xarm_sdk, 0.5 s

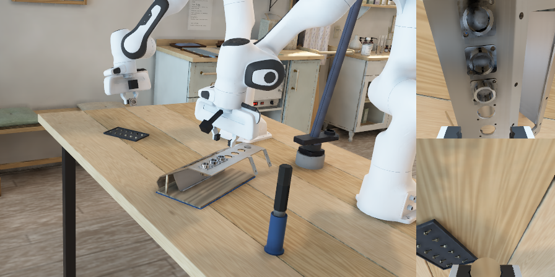R 403 -646 101, -7 29 -96, -99 -12 4, 22. L 449 79 172, -5 -11 -99, 33 -94 9, 40. Camera 1229 1119 595, -54 -78 -31, -83 55 8
right.set_servo_cartesian([402.7, -646.3, 100.5, 177.7, 17.0, -83.6])
right.set_gripper_position(237)
left.set_servo_cartesian([449.1, 78.9, 171.9, 174.8, 5.0, 18.9])
left.set_gripper_position(421)

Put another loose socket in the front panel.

right.set_servo_cartesian([441.7, -525.8, 121.0, 175.5, 22.8, -86.0])
right.set_gripper_position(4)
left.set_servo_cartesian([448.1, 80.9, 189.4, 171.4, 11.9, 31.7])
left.set_gripper_position(358)
